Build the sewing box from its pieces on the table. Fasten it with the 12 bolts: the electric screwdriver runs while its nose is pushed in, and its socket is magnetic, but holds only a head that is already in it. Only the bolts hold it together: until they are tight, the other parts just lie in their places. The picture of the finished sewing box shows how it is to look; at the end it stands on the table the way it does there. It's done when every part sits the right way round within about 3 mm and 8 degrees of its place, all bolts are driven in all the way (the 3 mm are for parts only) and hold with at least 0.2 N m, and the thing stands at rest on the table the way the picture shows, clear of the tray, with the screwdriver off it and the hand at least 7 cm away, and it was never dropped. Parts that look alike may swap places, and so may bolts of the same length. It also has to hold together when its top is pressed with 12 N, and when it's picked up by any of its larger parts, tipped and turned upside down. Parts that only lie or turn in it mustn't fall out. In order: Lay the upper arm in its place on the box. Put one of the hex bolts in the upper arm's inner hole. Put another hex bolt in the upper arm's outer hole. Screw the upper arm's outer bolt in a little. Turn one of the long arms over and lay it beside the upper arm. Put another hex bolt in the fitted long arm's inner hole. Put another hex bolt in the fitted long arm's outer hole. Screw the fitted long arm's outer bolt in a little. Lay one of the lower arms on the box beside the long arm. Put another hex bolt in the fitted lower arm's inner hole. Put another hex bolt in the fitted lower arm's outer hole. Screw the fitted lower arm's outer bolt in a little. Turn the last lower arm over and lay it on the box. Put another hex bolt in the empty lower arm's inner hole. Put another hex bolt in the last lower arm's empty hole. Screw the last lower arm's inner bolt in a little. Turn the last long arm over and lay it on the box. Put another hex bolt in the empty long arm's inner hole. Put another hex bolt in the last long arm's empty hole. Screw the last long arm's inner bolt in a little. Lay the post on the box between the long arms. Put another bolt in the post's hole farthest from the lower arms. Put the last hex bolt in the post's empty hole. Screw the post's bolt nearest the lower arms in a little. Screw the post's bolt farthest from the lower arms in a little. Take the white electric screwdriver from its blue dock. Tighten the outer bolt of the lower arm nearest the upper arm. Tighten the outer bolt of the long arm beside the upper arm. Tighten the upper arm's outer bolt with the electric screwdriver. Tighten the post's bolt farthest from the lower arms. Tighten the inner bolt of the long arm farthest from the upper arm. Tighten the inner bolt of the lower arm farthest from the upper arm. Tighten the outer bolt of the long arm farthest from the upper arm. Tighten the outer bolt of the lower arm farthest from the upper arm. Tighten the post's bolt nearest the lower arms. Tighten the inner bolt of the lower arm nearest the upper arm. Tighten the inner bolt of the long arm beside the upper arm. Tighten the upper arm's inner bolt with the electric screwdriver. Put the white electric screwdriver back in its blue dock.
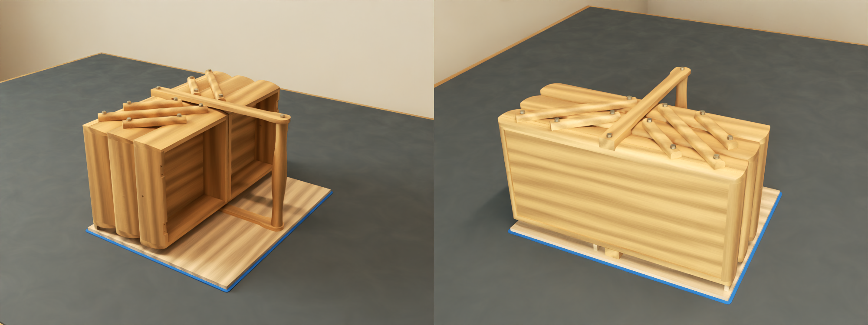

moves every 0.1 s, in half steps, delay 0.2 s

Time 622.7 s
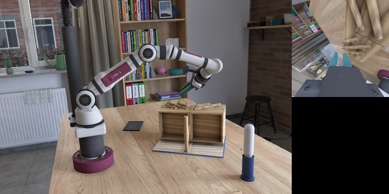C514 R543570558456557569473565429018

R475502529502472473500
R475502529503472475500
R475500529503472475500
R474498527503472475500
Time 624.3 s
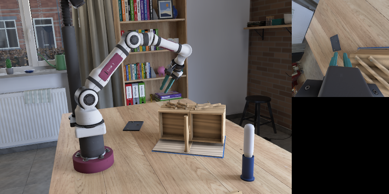C514 R521574582460583538574554460018

R473510525505468481500
R475512525505466481500
R475512525504466483500
R473514524504466483500
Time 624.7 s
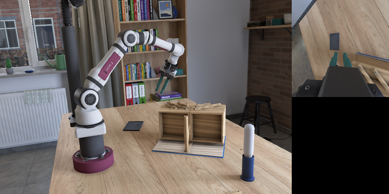C514 R515576587464588531588543482018

R472514522505466485500
R472514522507466484500
R472514522507466484500
R472516522505466485500
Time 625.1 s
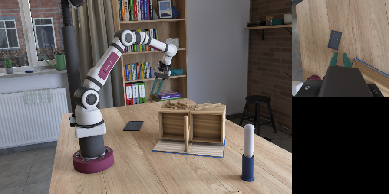C514 R510579592467591525594533506018

R473518524503466486500
R473520524505466485500
R475520523505464485500
R476520520505464485500
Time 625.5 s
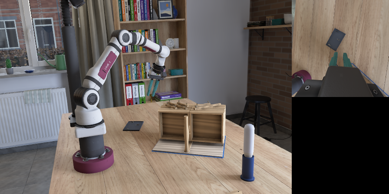C514 R504582596470593521593523528018

R476522522504464488500
R476524522504464488500
R476526522504464488500
R476528520504466488500
